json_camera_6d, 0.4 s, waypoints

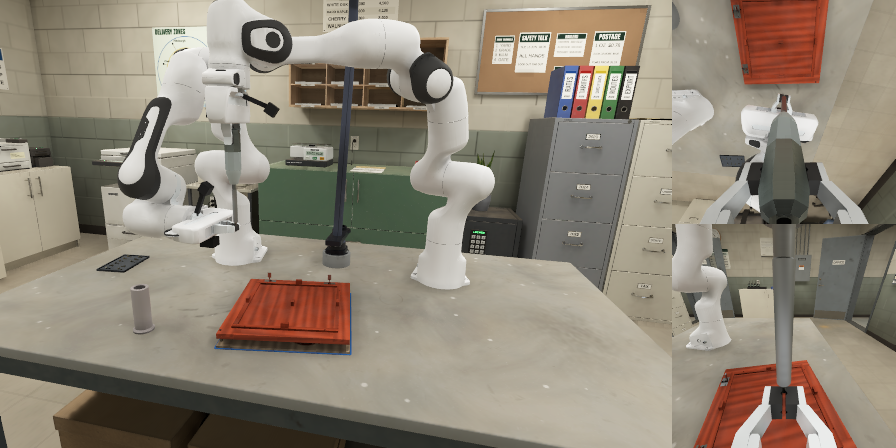R -252 9 945, 98 8 -20, -21 24 -95, 3. L -238 -196 890, -3 97 25, -5 25 -97, 34. Camera 494, 3 -97 -25
{"right": {"position": [-0.252, 0.009, 0.945], "rotation": [0.033, -0.967, -0.253, -0.212, 0.241, -0.947], "gripper": 0.003}, "left": {"position": [-0.238, -0.196, 0.890], "rotation": [0.998, 0.041, -0.045, -0.054, 0.252, -0.966], "gripper": 0.034}}

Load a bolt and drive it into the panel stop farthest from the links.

{"right": {"position": [-0.252, 0.006, 0.945], "rotation": [0.033, -0.967, -0.254, -0.212, 0.241, -0.947], "gripper": 0.005}, "left": {"position": [-0.238, -0.195, 0.890], "rotation": [0.998, 0.042, -0.045, -0.054, 0.252, -0.966], "gripper": 0.000}}
